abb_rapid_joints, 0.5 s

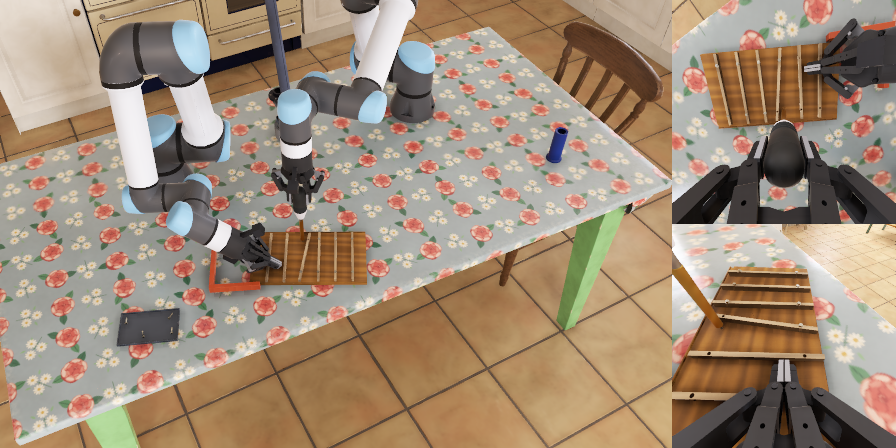R joints -22 20 146 168 40 93, 506 -259 793, 32 70 -64, 91 -41 1, 0. L joints 44 28 79 109 90 14, 458 -152 952, 4 -3 -100, -50 -87 1, 35. Camera 1603 -565 2151, -62 28 -73, 42 91 -1
T_ROB_R: MoveAbsJ [-22.4,20.1,145.7,168.4,39.6,93.2], vmax, fine, tool0;
T_ROB_R: g_MoveTo 0.0;
T_ROB_L: MoveAbsJ [44.2,27.7,78.9,109.3,90.5,14.3], vmax, fine, tool0;
T_ROB_L: g_MoveTo 35.4;

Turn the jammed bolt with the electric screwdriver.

T_ROB_R: MoveAbsJ [-22.1,21.1,145.6,169.6,40.0,93.8], vmax, fine, tool0;
T_ROB_L: MoveAbsJ [44.3,27.7,78.9,109.2,90.6,14.3], vmax, fine, tool0;
T_ROB_L: g_MoveTo 25.3;
